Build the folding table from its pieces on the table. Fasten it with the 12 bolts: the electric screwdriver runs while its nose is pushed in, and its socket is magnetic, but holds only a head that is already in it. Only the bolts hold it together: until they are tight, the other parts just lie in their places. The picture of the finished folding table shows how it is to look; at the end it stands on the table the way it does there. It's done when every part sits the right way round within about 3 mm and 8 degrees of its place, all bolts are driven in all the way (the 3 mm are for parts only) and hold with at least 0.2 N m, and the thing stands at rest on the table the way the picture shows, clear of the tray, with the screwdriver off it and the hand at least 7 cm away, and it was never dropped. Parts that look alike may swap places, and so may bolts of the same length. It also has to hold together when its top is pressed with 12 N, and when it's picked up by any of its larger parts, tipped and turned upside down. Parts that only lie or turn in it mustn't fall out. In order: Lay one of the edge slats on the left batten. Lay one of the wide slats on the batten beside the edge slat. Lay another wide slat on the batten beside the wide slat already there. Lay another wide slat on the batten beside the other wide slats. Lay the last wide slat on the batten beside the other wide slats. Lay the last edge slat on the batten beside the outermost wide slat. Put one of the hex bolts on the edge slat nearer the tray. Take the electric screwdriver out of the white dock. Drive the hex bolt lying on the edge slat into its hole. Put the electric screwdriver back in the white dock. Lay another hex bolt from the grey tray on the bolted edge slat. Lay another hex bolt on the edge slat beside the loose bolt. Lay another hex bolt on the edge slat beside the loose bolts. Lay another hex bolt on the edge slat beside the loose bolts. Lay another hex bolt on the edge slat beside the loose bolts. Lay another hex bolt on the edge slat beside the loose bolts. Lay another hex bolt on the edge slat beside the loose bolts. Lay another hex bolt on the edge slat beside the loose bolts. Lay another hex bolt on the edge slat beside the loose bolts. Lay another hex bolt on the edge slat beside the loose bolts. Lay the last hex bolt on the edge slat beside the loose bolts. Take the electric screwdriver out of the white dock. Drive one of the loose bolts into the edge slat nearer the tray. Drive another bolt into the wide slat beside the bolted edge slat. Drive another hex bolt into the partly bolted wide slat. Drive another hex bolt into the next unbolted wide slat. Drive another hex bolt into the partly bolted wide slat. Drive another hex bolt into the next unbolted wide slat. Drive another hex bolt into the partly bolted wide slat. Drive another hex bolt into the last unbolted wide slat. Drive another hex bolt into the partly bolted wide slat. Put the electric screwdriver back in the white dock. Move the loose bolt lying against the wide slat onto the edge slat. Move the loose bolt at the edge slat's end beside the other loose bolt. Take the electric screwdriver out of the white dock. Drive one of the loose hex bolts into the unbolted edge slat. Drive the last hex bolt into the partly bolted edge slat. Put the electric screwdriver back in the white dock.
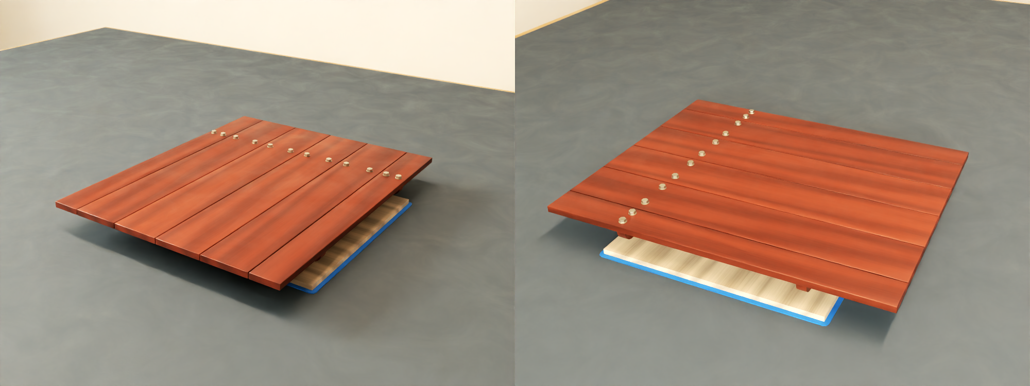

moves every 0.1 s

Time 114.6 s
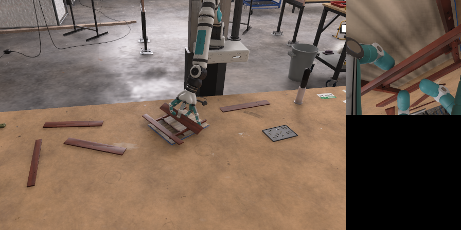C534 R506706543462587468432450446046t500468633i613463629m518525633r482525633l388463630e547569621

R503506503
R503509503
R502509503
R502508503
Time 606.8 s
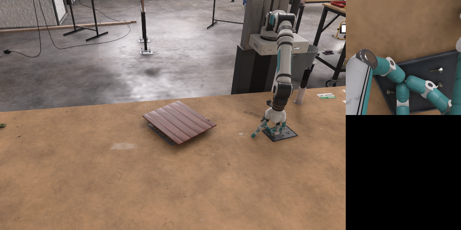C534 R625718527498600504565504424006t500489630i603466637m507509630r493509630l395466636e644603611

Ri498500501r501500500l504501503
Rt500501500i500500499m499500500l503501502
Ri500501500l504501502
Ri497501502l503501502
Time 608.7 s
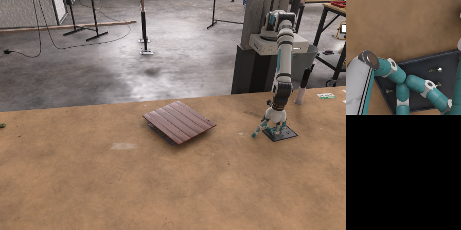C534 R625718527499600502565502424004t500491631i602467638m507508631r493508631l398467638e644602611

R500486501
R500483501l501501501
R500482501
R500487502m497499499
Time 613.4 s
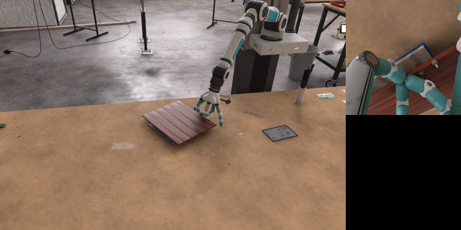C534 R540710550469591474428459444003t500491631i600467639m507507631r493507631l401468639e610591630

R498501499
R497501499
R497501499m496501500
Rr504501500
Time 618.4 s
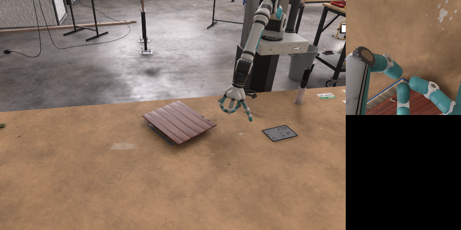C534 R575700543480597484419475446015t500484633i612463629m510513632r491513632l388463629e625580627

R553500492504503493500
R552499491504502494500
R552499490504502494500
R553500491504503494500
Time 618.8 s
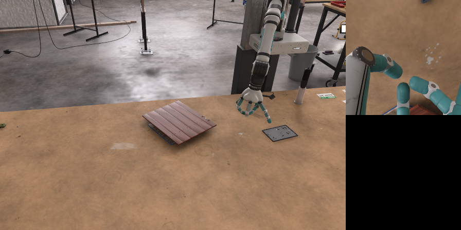C534 R597700539489599490416485448016t500484633i612463629m510513632r491513632l388463629e633579624

R554500491504503494500
R553498491504503494500
R552497491504503494500
R552497492504503494500
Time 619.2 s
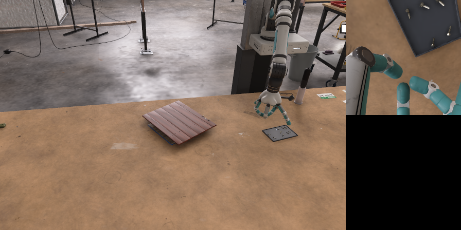C534 R620700536496600497413495452016t500484633i612463629m510513632r491513632l388463629e642580620

R547504492503503494500
R538515493503502495500
R525523496502501496500
R511523499
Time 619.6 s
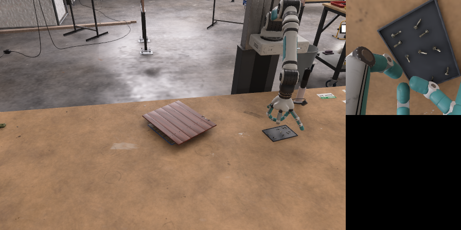C534 R634707533502600501411502454016t500484633i613463629m510513632r491513632l388463629e647586616

R502517501
R499508502500500500500
hold
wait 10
R501500500
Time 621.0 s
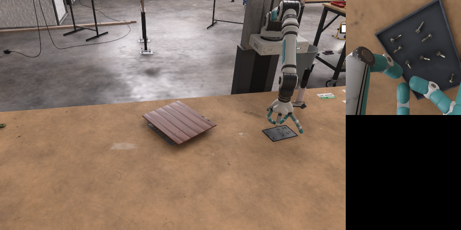C534 R634710533502600501411503454016t500484633i613463629m510513632r491513632l388463629e647589615

R503506498500503500500
R504512497500506500500
R504513497500505500500
R503511498499503500500
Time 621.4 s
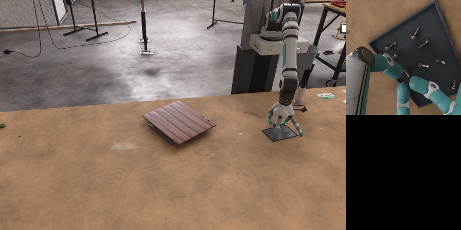C534 R636715532503600501409503459016t500484633i613463629m510513632r491513632l388463629e648592613

R501509500
R500508501
R500505502
hold
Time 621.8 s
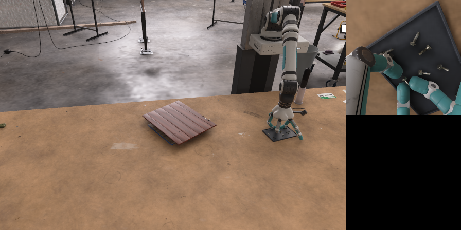C534 R636718532502600500408502460015t500484633i612463629m510513632r491512632l388463629e648594612

hold
hold
R500500501r498501501
Rt500502500m499499500r500499501
R500501501t500501499i500500501r500499500
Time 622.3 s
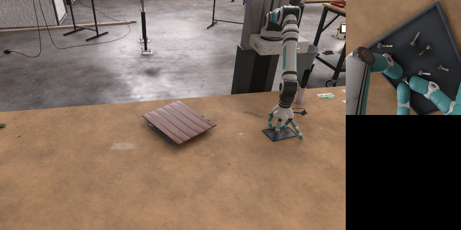C534 R636718532502600500408502460015t500485633i613463629m510513632r491512632l388463629e648594612

R500501502t500503498i499501502m498498499r501498499l501501501
Rt500505496i495502505m497496497r502496497l503501503
Rt500505497i494502505r502496498l505502505
Rt500503499i494502505r501498499l506502505
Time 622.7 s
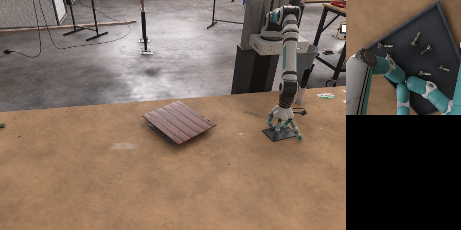C534 R636718532502600500408502460007t500489629i609465633m507510630r493509630l390464631e648594612

Rt500500501i494502505m500500501r501500500l506502505
R501501501i494502505l506502505
R501502501i495502504r501500501l505502504
Ri498500501m499500500r501499500l506502504
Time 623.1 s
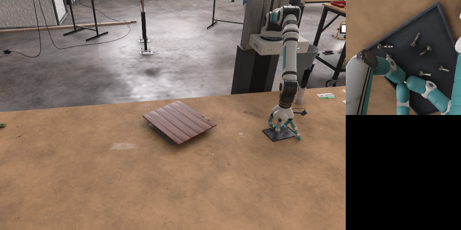C534 R636718532502600500408502460007t500490630i604467637m508510631r493509630l395466636e648594612

R500502502i499500500
Ri499500501
R500499500i497501502
R500499500t500501500i497501502m499499500
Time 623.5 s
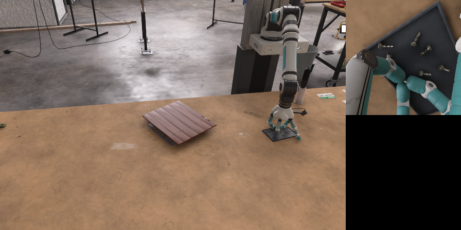C534 R636718532502600501408502460007t500490630i603467637m507510631r493509631l397467637e648595612

Ri499500500
Ri498501501
Ri497501502
Rr502499499
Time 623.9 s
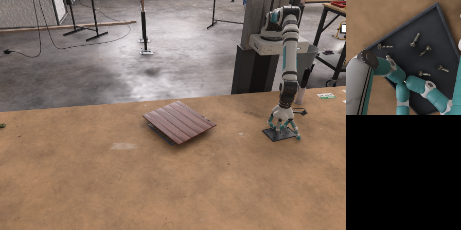C534 R636718532503600501408503460006t500490630i602467638m507509631r493509631l398467637e648595612

R499501501
R499502502
R499503502m499499499
Rt500501500r501499500
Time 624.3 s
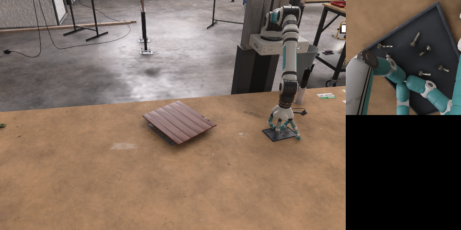C534 R636718532503600500408503460005t500490630i602467638m507509631r493508631l398467637e648595612

hold
hold
hold
Rm498499500
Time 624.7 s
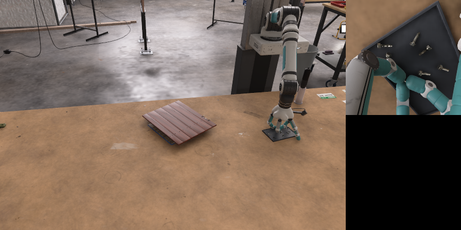C534 R636718532502600501408502460005t500491630i602466638m507509631r493508631l398466637e648595612

hold
Rm498499499r502499499
R499500502t500501500
R499496503
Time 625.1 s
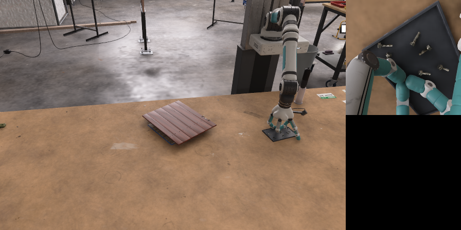C534 R636718532503600501408503460004t500491631i602467638m507508631r493508631l398466638e648595612

R499491502
R500486501t500501499m498499499
R501484501
R501483501
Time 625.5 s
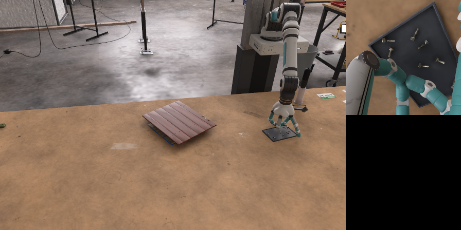C534 R636713532503600500408502460004t500491630i600468639m507508632r493508631l400468639e648591614

R500487500
Rm497499499
Rt500501500
Rr503499499
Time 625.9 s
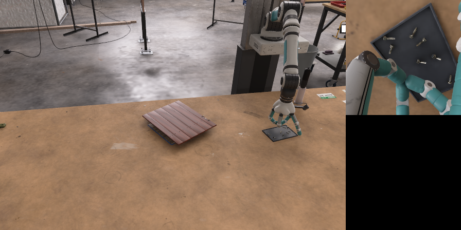C534 R636710532503600500408502460004t500492631i600468639m507508632r493508632l401468639e648589614

hold
hold
R500497501
R500489502
R498481503r503499498
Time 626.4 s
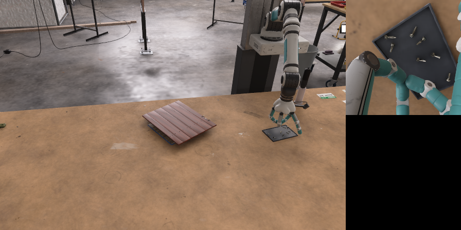C534 R636708532503600500408502460004t500492631i600468639m507508632r493508632l401468639e648588615

R487477506500499501500
R473478509500498501500
R460486511499497501500
R453494513499497501500
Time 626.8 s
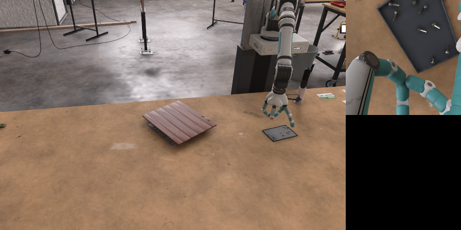C534 R624701536501600499410501457003t500492631i600468639m507508632r493508632l401468639e644582619

R449499513499496502500
R449500511499496502500
R450500511499496502500
R450499512498496502500
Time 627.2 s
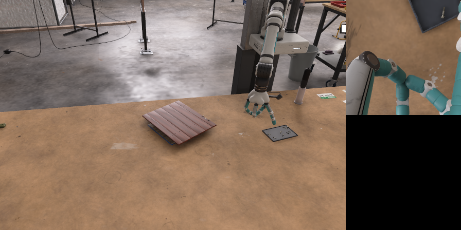C534 R602701540499600497412498452003t500492631i600468639m507508632r493508632l401468639e635583621

R449500513498496502500r504499498
R449501512499497502500
R449500512499497503500
R450499513499496503500
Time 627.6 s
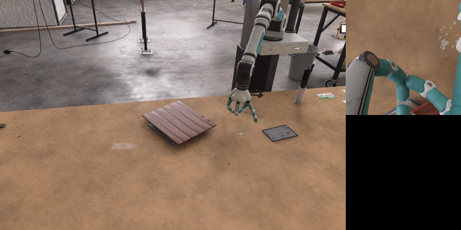C534 R580701545496600495415494448003t500492631i600468639m507508632r493508632l401468639e625585624

R450497513499496503500
R450497512499496502500
R450498512499496502500m496499498
R450499513498496503500
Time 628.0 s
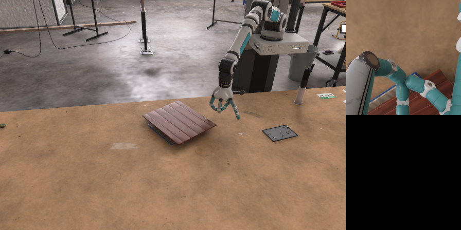C534 R558701549494600494419491442003t500492631i600468639m507508632r493508632l401468639e615590627

R450499513498496503500
R453500513498497504500
R462505511495497508500
R473510508491498512500
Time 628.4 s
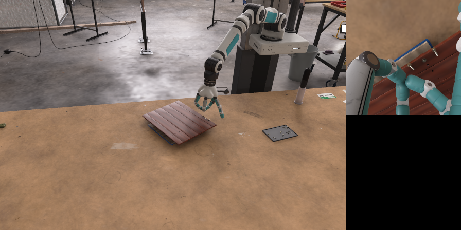C534 R539703554486598487423481439003t500492631i600468639m507508632r493508632l401468639e607595631

R487512506490499514500
R498511503490500513500
R503509501492500510500
R503506501494500507500
